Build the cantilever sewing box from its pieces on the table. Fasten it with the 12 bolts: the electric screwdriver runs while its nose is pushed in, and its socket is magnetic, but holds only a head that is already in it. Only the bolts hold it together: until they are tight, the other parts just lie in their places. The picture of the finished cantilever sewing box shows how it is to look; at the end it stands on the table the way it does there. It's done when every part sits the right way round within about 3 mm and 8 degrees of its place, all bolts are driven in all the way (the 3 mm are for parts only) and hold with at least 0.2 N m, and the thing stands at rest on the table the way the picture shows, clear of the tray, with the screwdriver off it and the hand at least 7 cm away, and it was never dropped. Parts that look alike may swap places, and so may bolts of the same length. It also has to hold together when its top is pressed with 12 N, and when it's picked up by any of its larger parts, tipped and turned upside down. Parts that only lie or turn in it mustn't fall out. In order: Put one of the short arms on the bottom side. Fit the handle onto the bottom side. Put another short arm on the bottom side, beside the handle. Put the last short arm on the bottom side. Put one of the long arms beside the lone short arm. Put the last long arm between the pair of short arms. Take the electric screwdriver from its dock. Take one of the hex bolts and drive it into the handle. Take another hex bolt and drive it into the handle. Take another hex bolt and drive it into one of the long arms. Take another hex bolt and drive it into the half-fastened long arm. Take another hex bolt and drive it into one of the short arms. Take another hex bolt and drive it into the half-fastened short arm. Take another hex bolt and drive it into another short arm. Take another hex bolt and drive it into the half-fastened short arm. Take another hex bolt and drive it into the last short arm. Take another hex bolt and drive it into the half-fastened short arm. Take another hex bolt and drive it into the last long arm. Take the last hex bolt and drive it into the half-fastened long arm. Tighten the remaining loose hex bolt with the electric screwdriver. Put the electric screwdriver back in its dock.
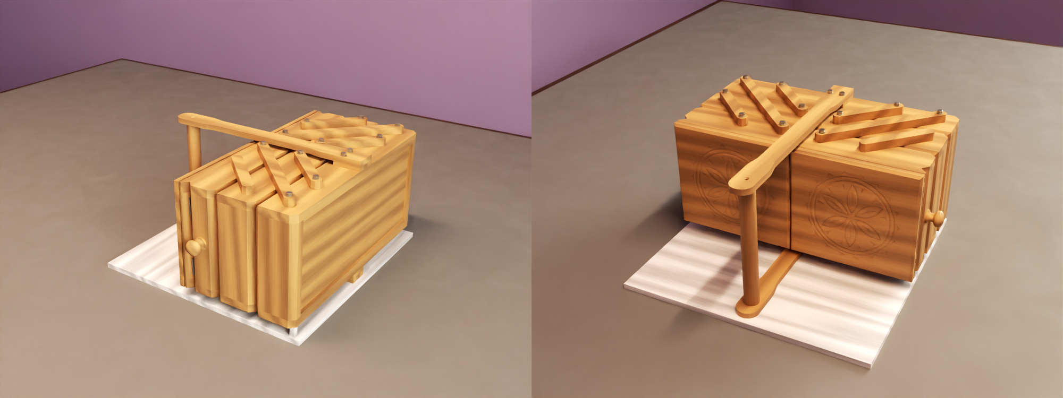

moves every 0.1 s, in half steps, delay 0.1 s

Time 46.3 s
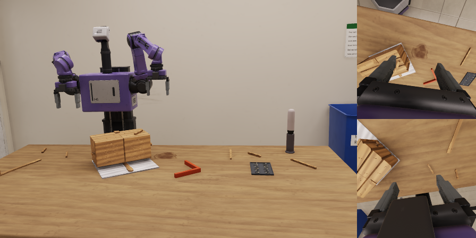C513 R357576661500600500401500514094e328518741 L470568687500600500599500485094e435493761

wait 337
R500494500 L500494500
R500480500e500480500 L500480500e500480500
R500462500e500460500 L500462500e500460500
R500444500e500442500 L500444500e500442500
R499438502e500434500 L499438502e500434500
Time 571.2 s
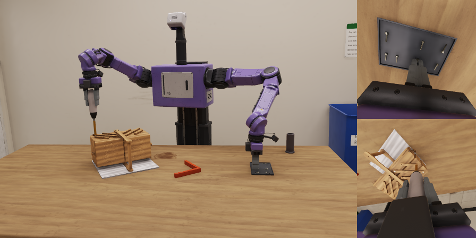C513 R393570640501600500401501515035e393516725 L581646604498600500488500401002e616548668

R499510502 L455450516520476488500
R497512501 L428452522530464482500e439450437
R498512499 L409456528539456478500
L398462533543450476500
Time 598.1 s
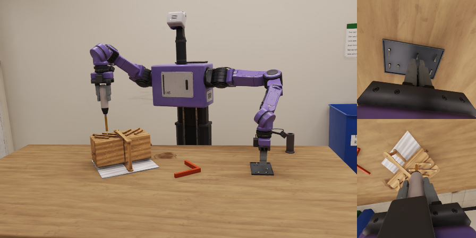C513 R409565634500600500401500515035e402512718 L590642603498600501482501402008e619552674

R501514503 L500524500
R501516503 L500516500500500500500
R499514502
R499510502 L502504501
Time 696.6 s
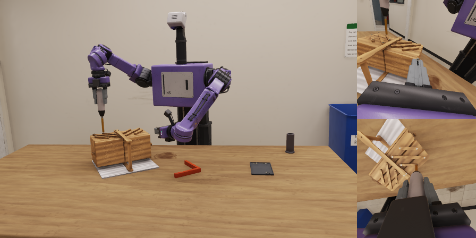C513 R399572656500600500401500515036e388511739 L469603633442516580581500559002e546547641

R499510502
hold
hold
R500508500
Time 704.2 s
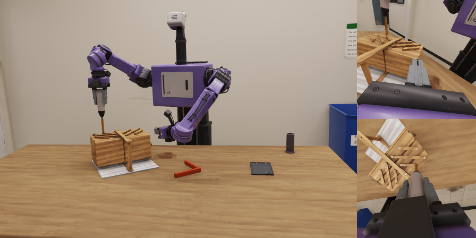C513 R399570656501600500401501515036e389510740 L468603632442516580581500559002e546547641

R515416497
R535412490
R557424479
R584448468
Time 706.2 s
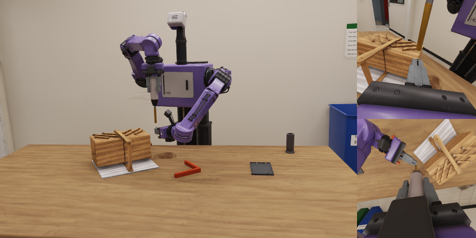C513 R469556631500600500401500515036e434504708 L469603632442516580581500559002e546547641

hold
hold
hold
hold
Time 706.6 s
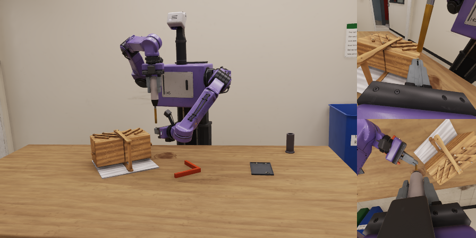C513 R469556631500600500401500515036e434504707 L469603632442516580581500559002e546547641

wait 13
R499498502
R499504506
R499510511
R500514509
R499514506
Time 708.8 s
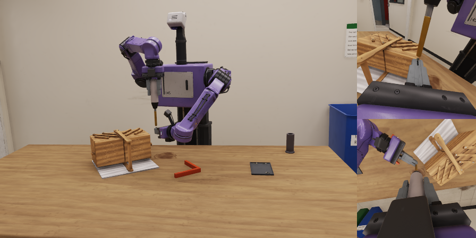C513 R469560632500600500401500515036e432504708 L469603632442516580581500559002e546547641

hold
hold
hold
hold
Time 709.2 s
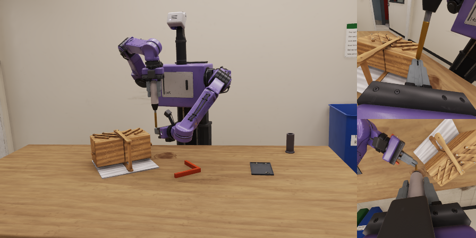C513 R469562632501600500401501515036e431505708 L469603632442516580581500559002e547547641

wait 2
L499498502502500501500
hold
R502504501
R502510501
R502512501 L500496500
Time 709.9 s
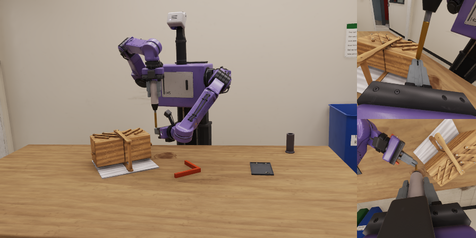C513 R469562632500600500401500515036e432505707 L469603632442516580581500559002e546547641

hold
R500508500
hold
R499502502
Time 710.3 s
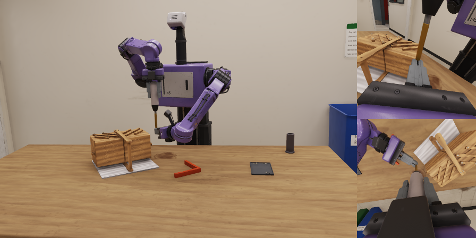C513 R469563632501600500401501515036e431505707 L469603632442516580581500559002e546547641

R502496501
R502494501
hold
hold
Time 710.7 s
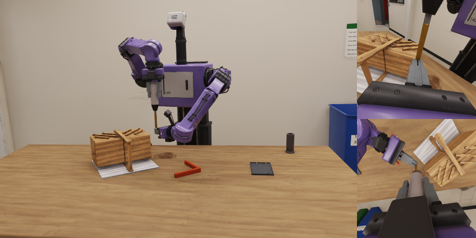C513 R469562632500600500401500515036e432505707 L469603632442516580581500559001e546547641

hold
hold
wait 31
L499500502500500500514
L499500502500500500512
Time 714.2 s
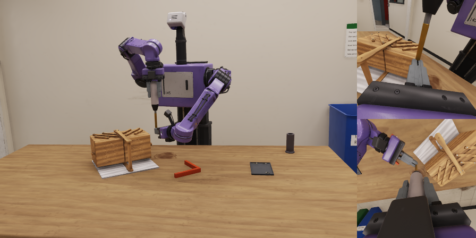C513 R469562632500600500401500515036e432505707 L469603632442516580581500559002e546547641

R499498502
hold
hold
hold
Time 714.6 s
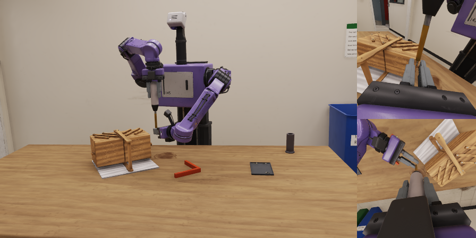C513 R469562632500600500401500515036e431505707 L469603632442516580581500559014e546547641

R499494502 L504498497
R495486504 L510496490
R484480509 L524496477498500499500
R458476523 L548500462496498491500
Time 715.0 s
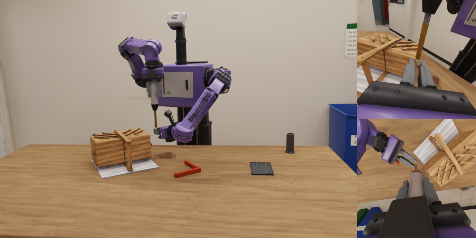C513 R468561632500600500401500515036e431504708 L470603631442516580581500559014e547548641

R432480536 L575508454490498481500
R407484549e423478553 L601520453484498466500
R391490557 L621532459480498457500
R387494561 L630538462477498451500
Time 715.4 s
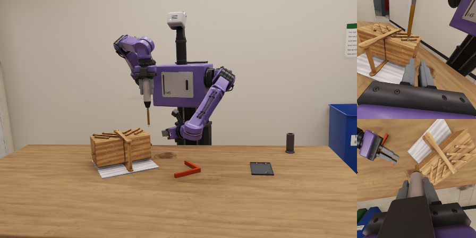C513 R455559638501600499401501515036e420500716 L484605624444530578580492560014e553543640

R384498562 L637542463476496448500
R386498563e418500571 L639542462474496447500
R388502559 L643544460472492448500
R400510554 L643542460472492448500
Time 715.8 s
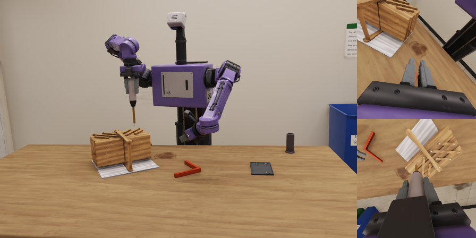C513 R437559648500600499401501515036e407500727 L506612617454554570573479564014e559534641

R415520547 L643540460469490449500
R444526531 L643538460469488449500
R470524518 L645538461468486450500
L646538459467486452500
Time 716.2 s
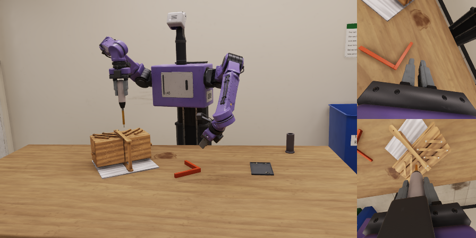C513 R426562654501600500401501515036e401501733 L525618612466573559563472572014e562528643

R498506504 L646538459466484454500
L644536458465484456500
L643536460463482455500
L641536459462480457500
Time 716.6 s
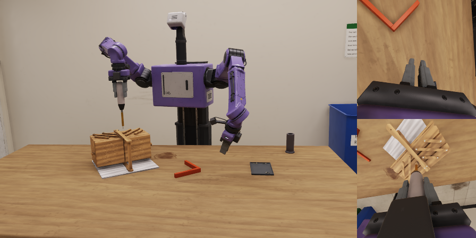C513 R425564654500600500401500515036e399502734 L551625605484591539547472584014e565521647

L642534457460480457495e501480510
L643534455459480459500
L644532453458480461500
L643532455457480463500
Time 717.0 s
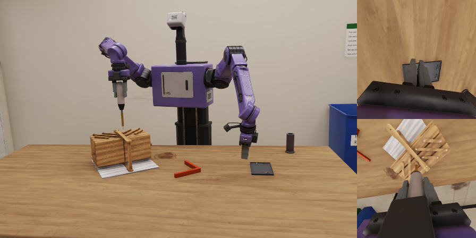C513 R425564654500600500401500515036e399502734 L574631598502598518531482593008e565518648

L635530458459480466500
L611524465465484472500
L581516473474488481500
L547508485483494489500
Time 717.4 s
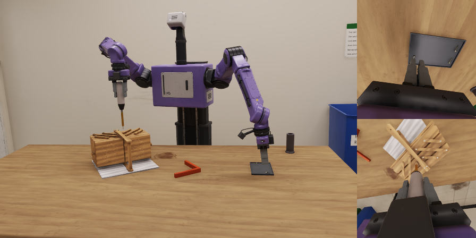C513 R425564654500600500401500515036e399502734 L592635592516599500520497598008e565520647

hold
hold
hold
hold
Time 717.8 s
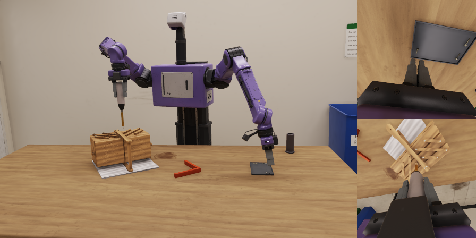C513 R425564654500600500401500515036e399502734 L595635591519598496519500598008e565520647

hold
L500500500
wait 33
R499498502 L500504500500500496500
R500502504 L500516500498502487500
R500506504 L498526499495504479500
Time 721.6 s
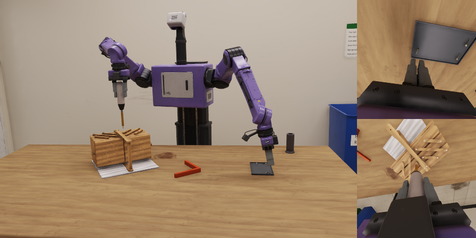C513 R425564654500600500401500515036e399502734 L595635591519598496519500598008e564520647

R501510503e491506500 L497534501495506477500
R499514502 L497534501495506477500
R500514500 L499530502
R502514501 L500526500
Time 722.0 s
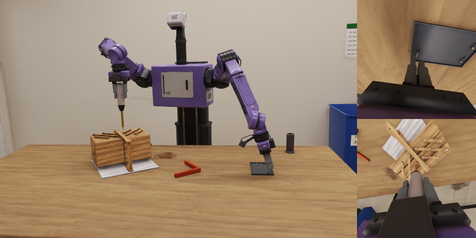C513 R425565654500600500401500515036e398503734 L595640591530595494521500598008e555525644

R502514501 L502522501
R501512503 L502518501
L500512500
hold
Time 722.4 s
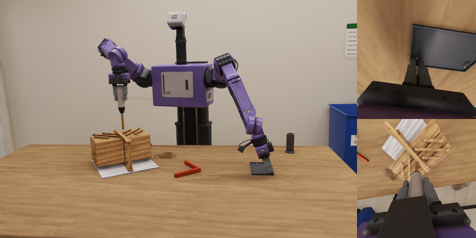C513 R425568654500600500401500515036e398503734 L595644591534594493522500598008e553528643

hold
R500498500 L500502500500500500503
L500502500500500500503
hold
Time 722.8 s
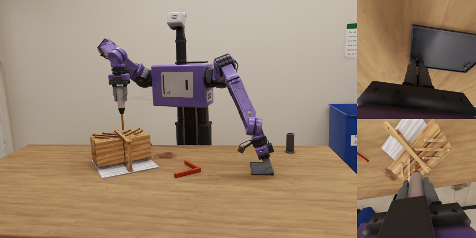C513 R425569655500600500401500515036e397504734 L595645591534594493522500598010e553529643

L500502500500500500497
L498502499
L497502501
L495502502
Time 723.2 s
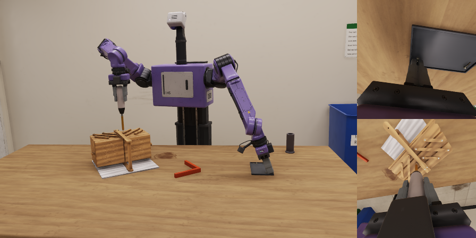C513 R425569655500600500401500515036e397504734 L595645591534594493522500598004e552529643

L491502504
L486502504501500503500
L486502504502500508500
L488504505503500515500
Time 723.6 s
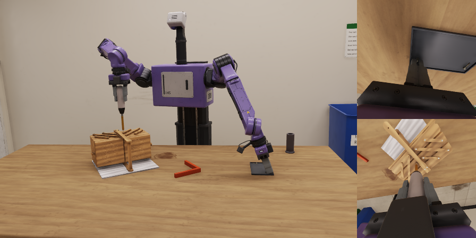C513 R425569655500600500401500515036e397504734 L594645591534594492522500598004e552529643

L494504503504500525500
L497506501507500533500
L497506501508500539500
L500506500509500537500
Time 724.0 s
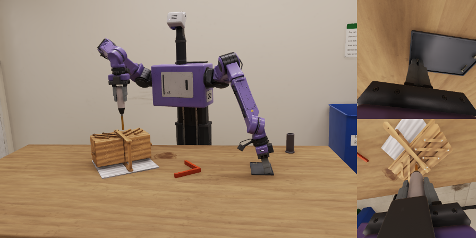C513 R425569655501600500401501515036e397504734 L593645591523597495522500598004e560527644

L500506500506500531500
L500504500504500523500
hold
hold
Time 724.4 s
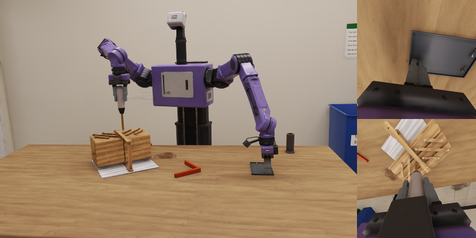C513 R425569655500600500401500515036e397504734 L592646591504600499522500598004e575528645

hold
L503500499500500500500
L503500499500500500495
hold
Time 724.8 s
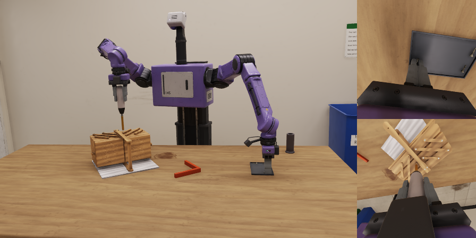C513 R425569655500600500401500515036e397504734 L592646591502600499522500598004e576528645

hold
hold
hold
hold
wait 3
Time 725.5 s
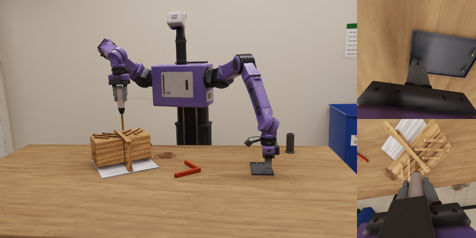C513 R425569654500600500401500515036e397504734 L593646591502600499522500598002e576528645

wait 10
R502500501
R502502501
R502506501
R502508501
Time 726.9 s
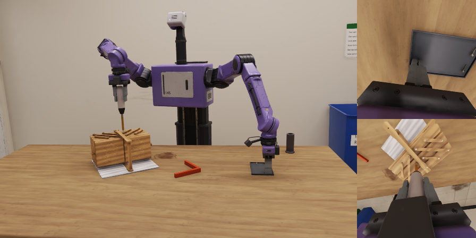C513 R425569654500600500401500515036e397504734 L593646591502600499522500598002e576528645

R502506501
R502504501
hold
hold
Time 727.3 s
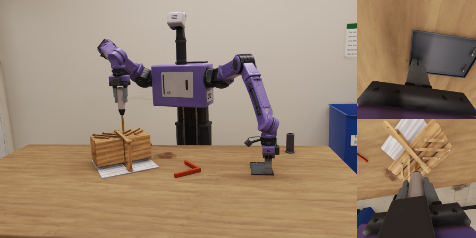C513 R425570654500600500401500515036e397504733 L593646591502600499522500598002e576528645

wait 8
L499496502
R500502500 L499482502
R500504500 L485468506502500505500
R499508502 L458454514504500514500
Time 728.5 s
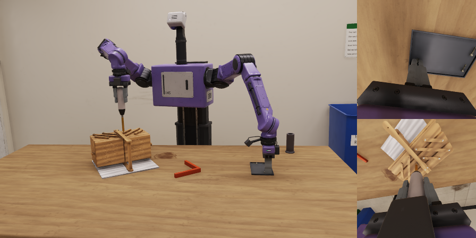C513 R425570654500600500401500515036e397504733 L593645592502600499522500598002e576526646

R499512502 L425450525505500523500
L395452534507498533500
R499510502 L373456540507498541500e532460529
L361460545510498544500
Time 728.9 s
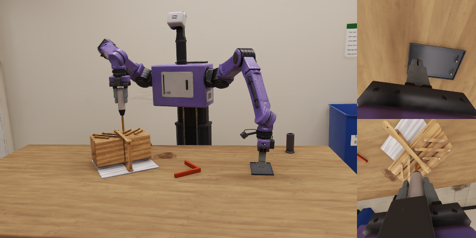C513 R425571655500600499401500515036e397504733 L583638595492600501522501598002e577521649

L356460547511500547500
L356460547511500547500
L354460546510498549500
L356460547510498549500
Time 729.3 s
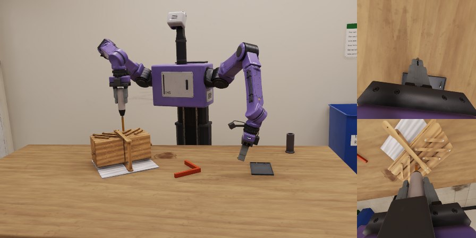C513 R425571655500600499401500515036e397504733 L561632602468595506521501598002e582516653

L355460548510498549500
L356458547508498548500
L356456547509498546500e539526508
L356454547509498546500
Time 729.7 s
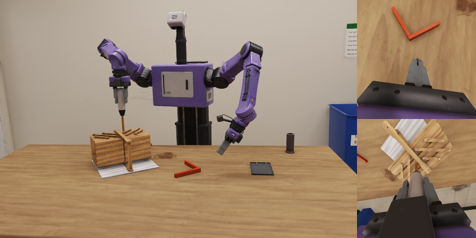C513 R425571655500600499401500515036e397504733 L535625610442581510519501598002e589517656

L358452547508498548500
L360452547510498549500
L360452547510498549500
L361454545510498549500
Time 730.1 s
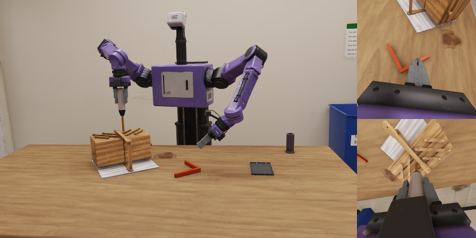C513 R425571655500600499401500515036e397504733 L515618617426566513518501598002e593522655

L361454545508498548500
L362454543508498548500
L365454542508496548500
L366454541508496548500
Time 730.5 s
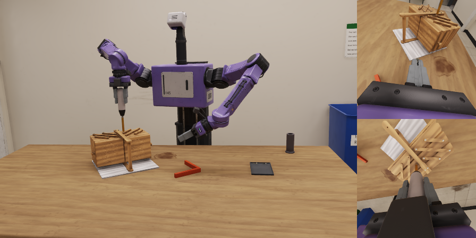C513 R425571655500600499401500515036e397504733 L490610625410541516518501598002e593535651

L379458538508496543500
L403464531508496536500
L433476523506498526500
L464486512
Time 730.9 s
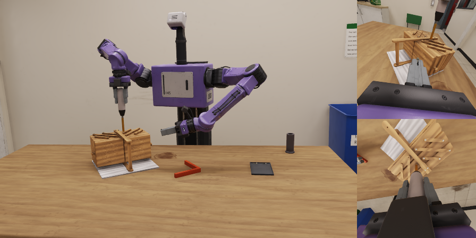C513 R425572655500600499401500515036e397504733 L473604631404522516516501599002e589544647

hold
hold
hold
hold
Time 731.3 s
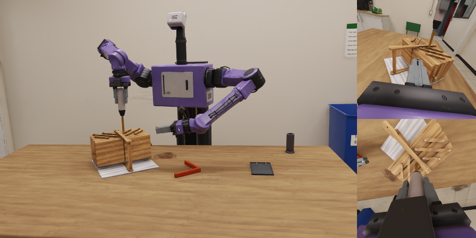C513 R425572655500600499401500515036e397504733 L468603632402515515516500599002e588547646

hold
hold
hold
hold
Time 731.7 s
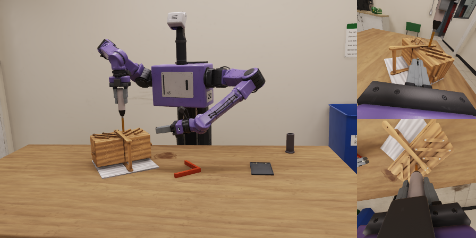C513 R425572655500600499401500515036e397504733 L468603632402515515516500599002e588547646

hold
hold
hold
hold
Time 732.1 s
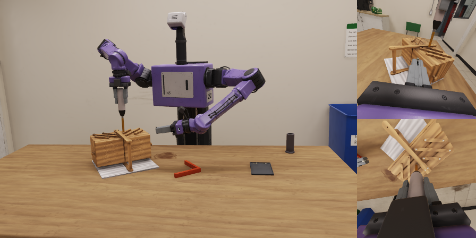C513 R425572655500600499401500515036e397504733 L468603632402515515516500599002e588547646

hold
hold
hold
hold
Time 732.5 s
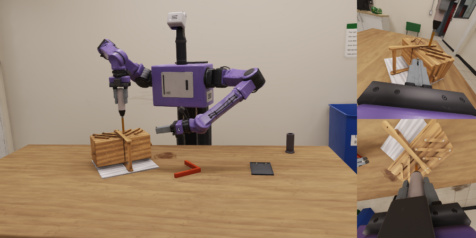C513 R425572655500600499401500515036e397504733 L468603632402515515516500599002e588547646

hold
hold
hold
hold
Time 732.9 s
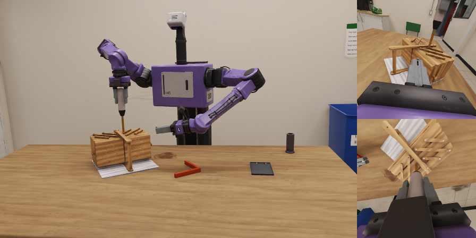C513 R425572655500600499401500515036e397504733 L468603632402515515516500599002e588547646

hold
hold
hold
hold
hold
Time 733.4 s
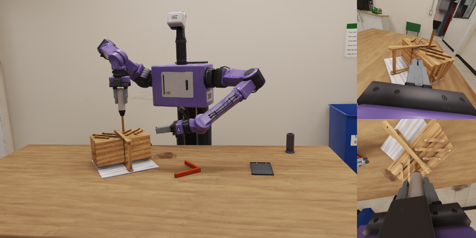C513 R425572655500600499401500515036e397504733 L468603632402515515516500599002e588547646

hold
hold
hold
hold
hold
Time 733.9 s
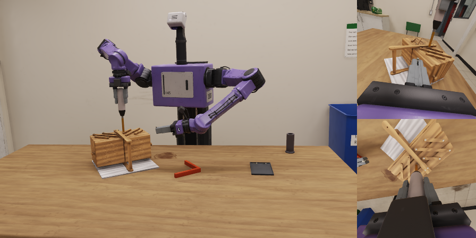C513 R425572655500600499401500515036e397504733 L468603632402515515516500599002e588547646

hold
hold
hold
hold
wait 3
